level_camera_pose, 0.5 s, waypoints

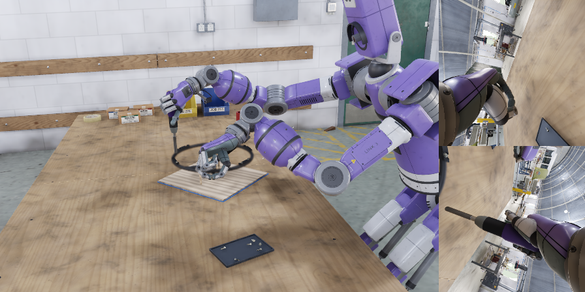R -227 354 1443, -92 40 3, -1 4 -100, 0, tips 66 96 79, 21 40 86, 5 32 75, -11 26 59. L -42 481 1115, -9 79 -60, 99 14 4, 0, tips 18 -39 106, 19 -51 108, 7 -45 62, -10 -43 56. Base. Camera 646, -1 32 95, 100 4 0
R443588611408540503499504400000t500500500i500500500m500500500r500500500 L490620529491579440599514504000t500500500i500500500m500500500r500500500 B500500500

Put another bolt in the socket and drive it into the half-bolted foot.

R452587589417554488511493401000t498500501i500500493m501502491r500505495 L488615539459561432583494445000t502488494i503512492r500501500
